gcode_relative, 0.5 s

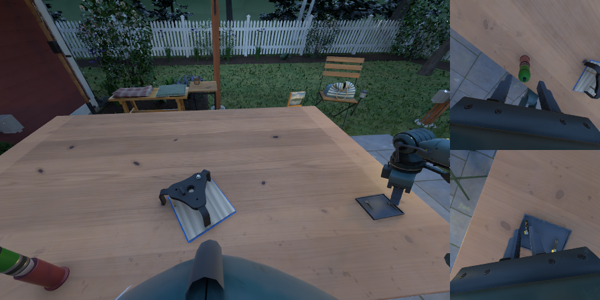R 356 -592 39, -28 -20 -94, -60 80 1, 19. L 242 406 239, 0 0 -100, 48 -88 0, 52. Base. Head -5 41. Camera 113 -7 504, 75 -6 -66, -8 -100 0

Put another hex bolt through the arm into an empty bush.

T1 G91 G1 X-0.4 Y1.9 Z-3.7 A0.0 B0.0 C1.1 S19.0
